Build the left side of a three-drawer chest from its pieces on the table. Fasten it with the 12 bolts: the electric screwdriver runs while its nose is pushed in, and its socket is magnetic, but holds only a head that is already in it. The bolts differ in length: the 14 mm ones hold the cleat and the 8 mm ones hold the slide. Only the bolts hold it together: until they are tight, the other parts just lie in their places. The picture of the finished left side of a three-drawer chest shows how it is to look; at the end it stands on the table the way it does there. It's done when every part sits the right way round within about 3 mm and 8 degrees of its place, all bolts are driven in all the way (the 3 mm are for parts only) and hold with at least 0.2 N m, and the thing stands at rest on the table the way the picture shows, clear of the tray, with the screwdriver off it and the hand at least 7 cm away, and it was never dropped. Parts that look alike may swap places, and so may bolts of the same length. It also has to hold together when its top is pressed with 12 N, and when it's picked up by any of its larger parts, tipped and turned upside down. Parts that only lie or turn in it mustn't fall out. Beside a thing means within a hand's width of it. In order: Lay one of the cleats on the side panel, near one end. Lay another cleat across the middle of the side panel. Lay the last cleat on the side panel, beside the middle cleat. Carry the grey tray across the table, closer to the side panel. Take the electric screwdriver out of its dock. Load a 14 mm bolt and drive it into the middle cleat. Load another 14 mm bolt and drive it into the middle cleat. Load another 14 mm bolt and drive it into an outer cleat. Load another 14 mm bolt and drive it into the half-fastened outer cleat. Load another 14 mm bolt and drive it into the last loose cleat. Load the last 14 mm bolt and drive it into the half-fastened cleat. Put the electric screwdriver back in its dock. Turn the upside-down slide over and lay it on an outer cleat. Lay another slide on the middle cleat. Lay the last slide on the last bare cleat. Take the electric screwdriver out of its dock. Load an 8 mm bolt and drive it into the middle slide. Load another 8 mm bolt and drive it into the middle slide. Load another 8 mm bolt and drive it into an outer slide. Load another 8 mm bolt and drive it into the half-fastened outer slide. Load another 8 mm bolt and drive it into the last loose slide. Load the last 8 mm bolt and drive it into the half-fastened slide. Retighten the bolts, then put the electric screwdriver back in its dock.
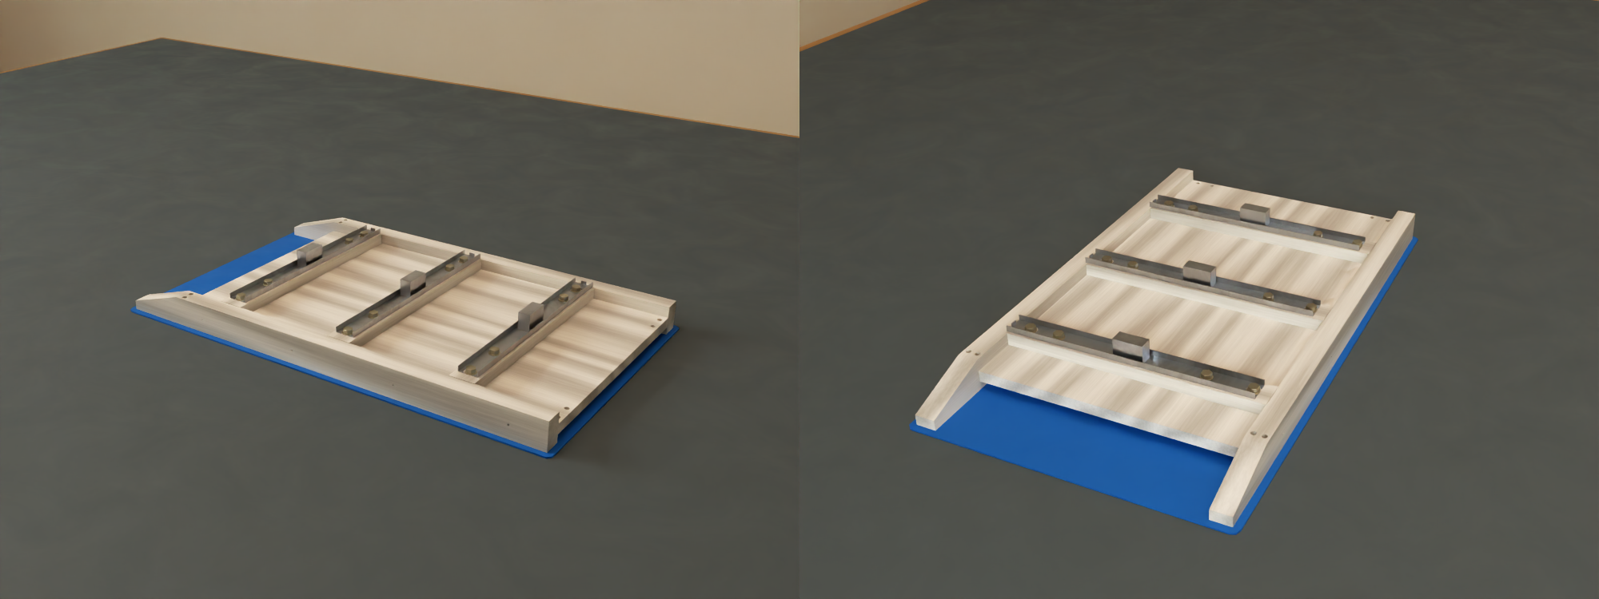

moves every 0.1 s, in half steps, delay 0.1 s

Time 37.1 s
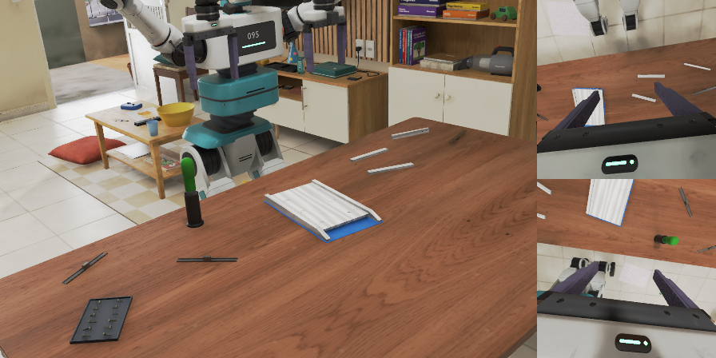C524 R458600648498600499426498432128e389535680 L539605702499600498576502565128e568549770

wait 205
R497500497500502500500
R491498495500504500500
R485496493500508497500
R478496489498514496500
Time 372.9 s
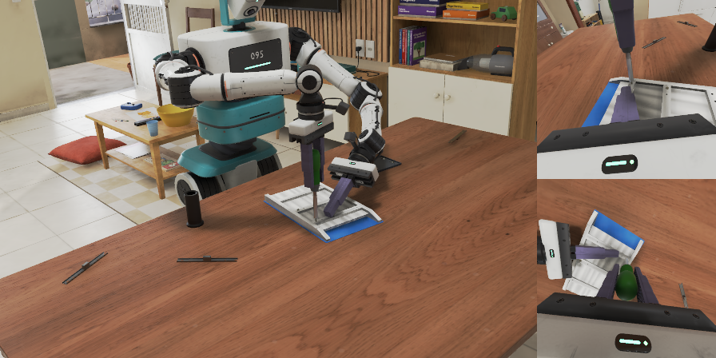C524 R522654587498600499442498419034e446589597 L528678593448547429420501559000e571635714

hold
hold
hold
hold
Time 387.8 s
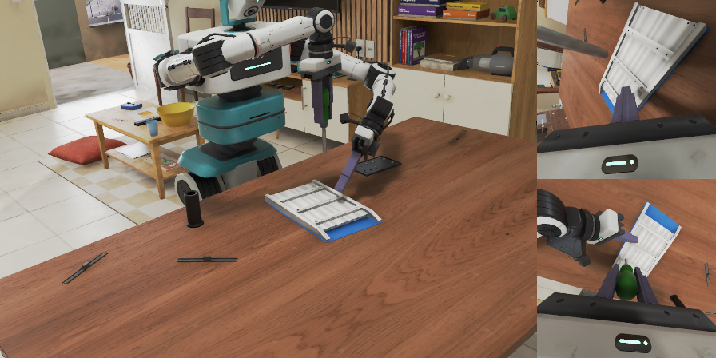C524 R533626635498600499441498419034e462574607 L539673620449568447515567573004e585623727

R506486531 L519502549482548465500
L517502548484550466500e512480517
R500498503 L517504545484552466500
L517502545484552469500
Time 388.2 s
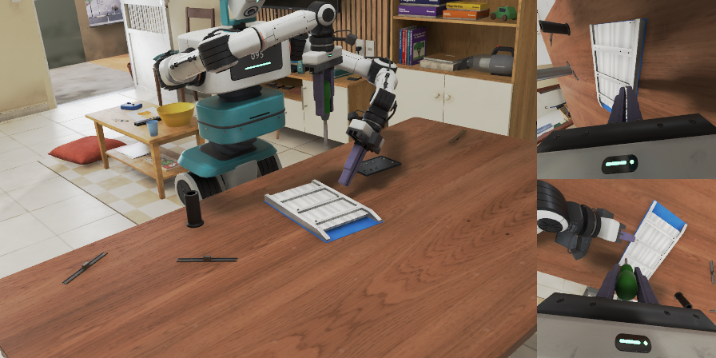C524 R534624641498600499441498419034e466572610 L543674629450574455551567554004e587620732

R500498500 L519500547485552472500
L519500547485554472500
L519500547486554473500
L519500547486554476500
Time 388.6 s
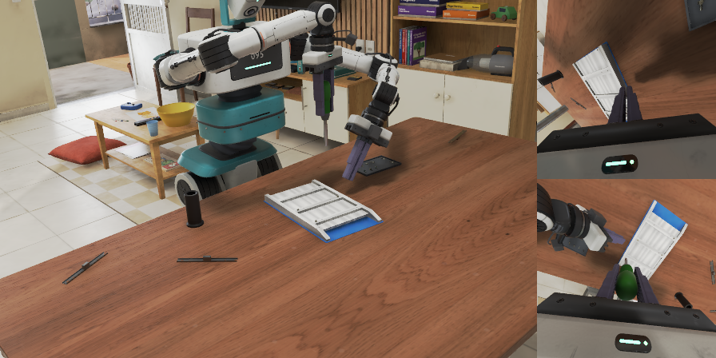C524 R534624641498600499441498419034e466572610 L547674640453581466583554513004e589617736

L517500548486556476504
L519500549488558477500e509482515
L520500548487558479500
L519500547487558481500
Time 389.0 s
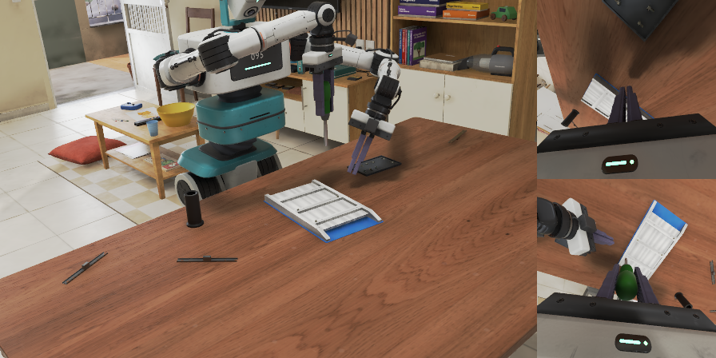C524 R534624640498600499441498419034e466572610 L552674651456587477588537471004e591615740

L520500545488558483505
L520500545490560484500
L521500546490560484500
L520502548490560487500
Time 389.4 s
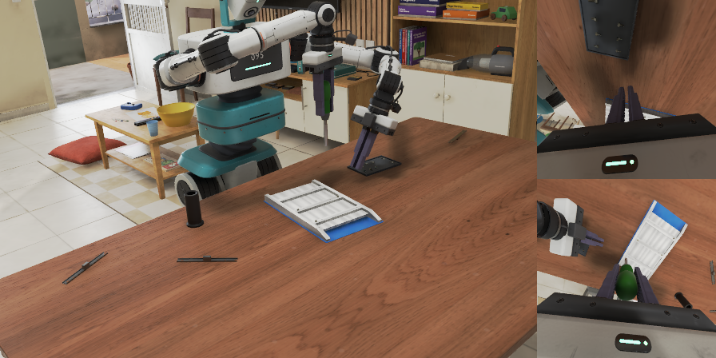C524 R534624640498600499441498419034e466572610 L556674661459591488569522432008e591613743

L519502549492560488500e503486515
L519500549492560488500
L520498548492562491500
L520500548492562494500
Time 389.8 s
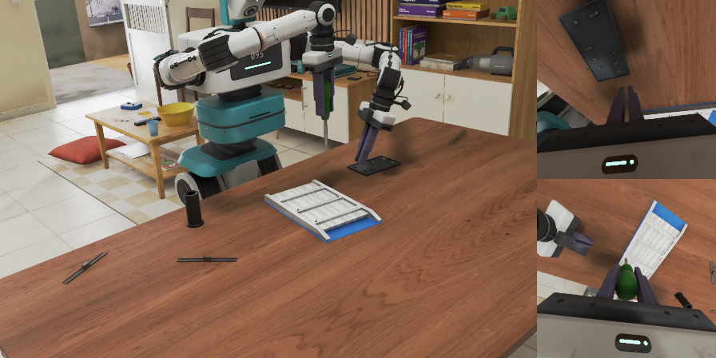C524 R534624641498600499441498419034e466572610 L560674670464593498538512408008e592610747

L519500547494562495500
L519500549495562496500
L520498548495562496500
L520498548496562499500
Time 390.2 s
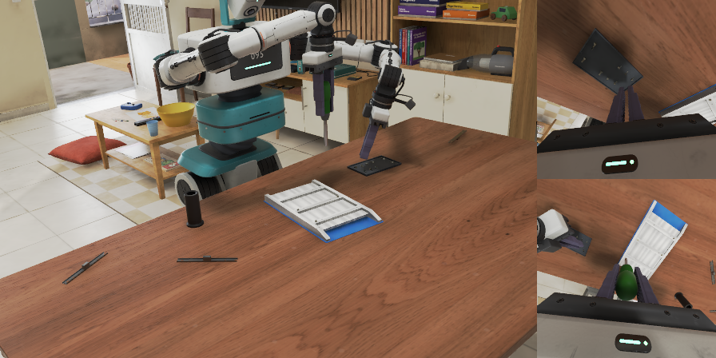C524 R534624640498600499441498419034e466572610 L565674682471595510486506401008e592609751

L520498548497562500503e503488513
L521500546499562502500
L520500545499560504500
L517506540499552504500
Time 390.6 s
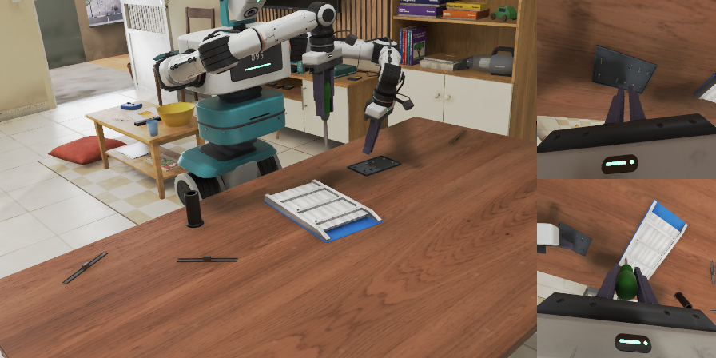C524 R534624640498600499441498419034e466572610 L569674691477595519447504415011e593607754

L513514531500540503500
L508520519502524501500
L502522507
L499516502
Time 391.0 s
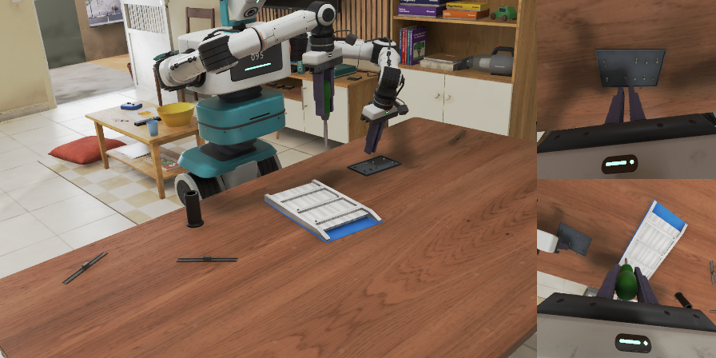C524 R534624640498600499441498419034e466572610 L572677698481595526424502436011e592608757

hold
hold
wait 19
L500502500
L500508500500504500500
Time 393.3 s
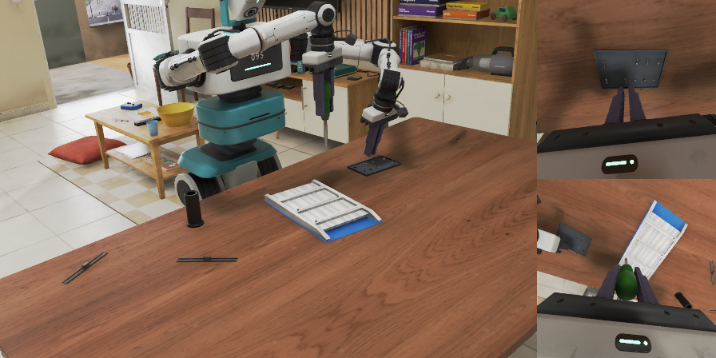C524 R534624640498600499441498419034e466572610 L572678698481595526424503435011e592609757

L500514500500506500500
L499518502499506502500
L499518502
L500516500500502500500
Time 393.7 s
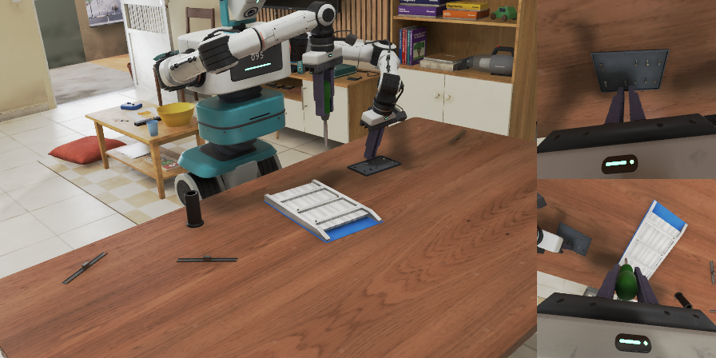C524 R534624640498600499441498419034e466572610 L571681698482595526421502438011e592610756

L500510500
L500506500
L500504500
hold
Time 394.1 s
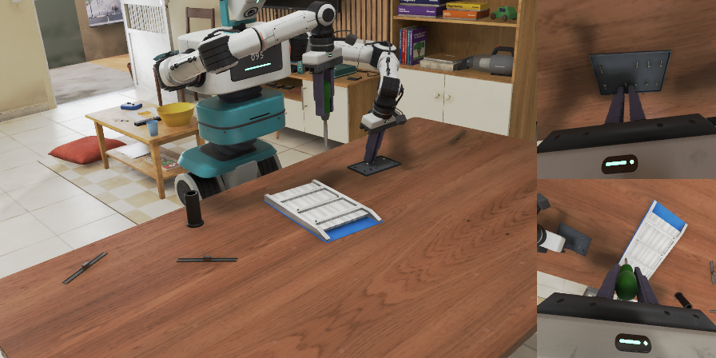C524 R534624640498600499441498419034e466572610 L572683698482595526421502439011e592611756

hold
L500500500498500499496
hold
L500500500500500500500
hold
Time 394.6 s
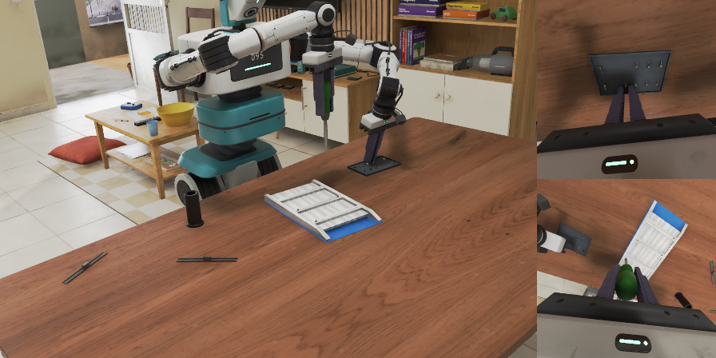C524 R534624641498600499441498419034e466572610 L572684698482595526421502439011e592611756

hold
hold
hold
L501500498
L504500495
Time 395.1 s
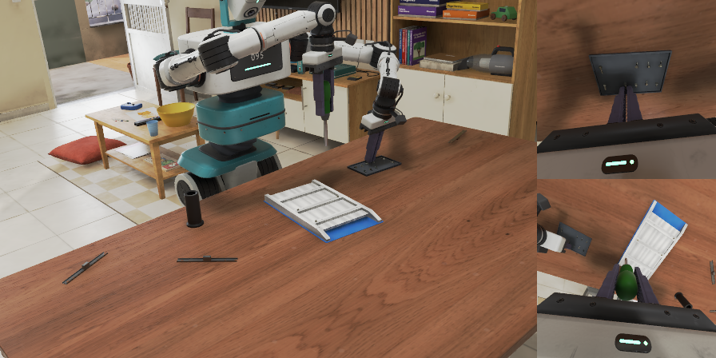C524 R534624640498600499441498419034e466572610 L572684698482595526421502439004e592611756

L506500492
L506500492
L502500494497500497500
L501500496494500495500
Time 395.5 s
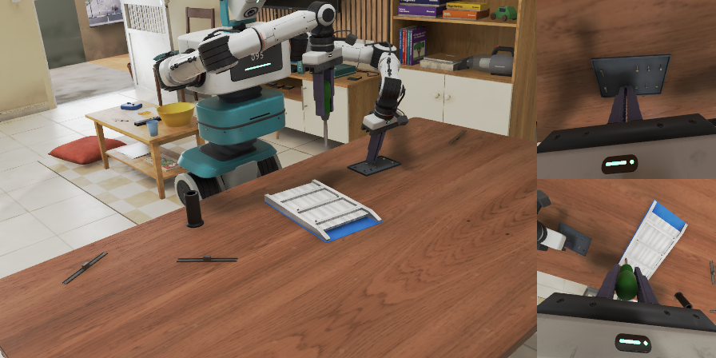C524 R534624640498600499441498419034e466572610 L573684697482595526421502439004e592611755

L501502498491500492500
L500502500488500490500
L500502500483500486500
L500502500480500486500
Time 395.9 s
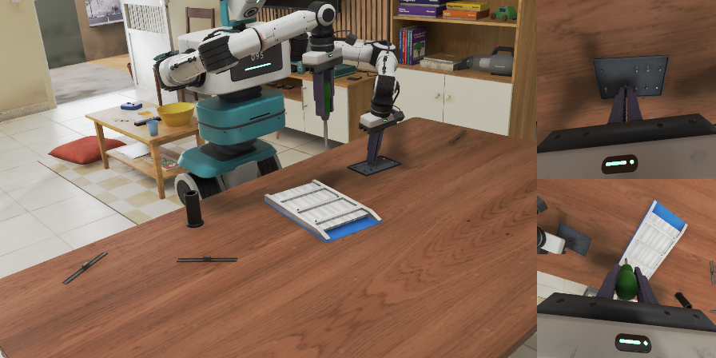C524 R534624640498600499441498419034e466572610 L573684696488597520421502439004e592610758

L500502500482500488500
L500502500485500487500
L500502500488500490500
L500502500492500494500
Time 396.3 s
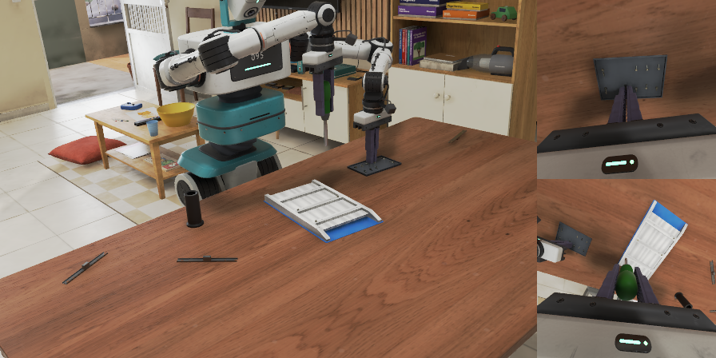C524 R534624640498600499441498419034e466572610 L573684696499600505421502439004e591609766

L501500498495500496500
L501500498
L501502498e500492500
L501504498
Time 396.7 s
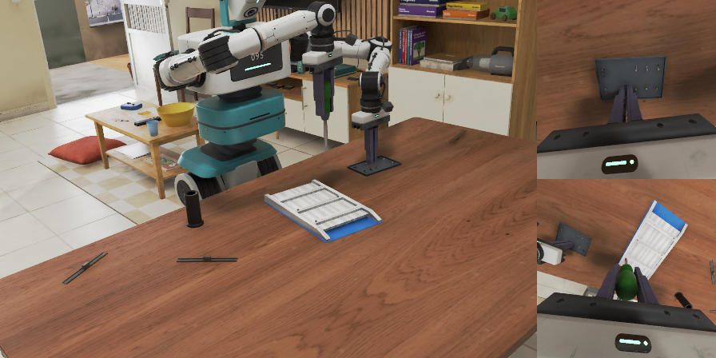C524 R534624640498600499441498419034e466572610 L573685696502600502421502438004e590609769

L501504498
hold
hold
hold
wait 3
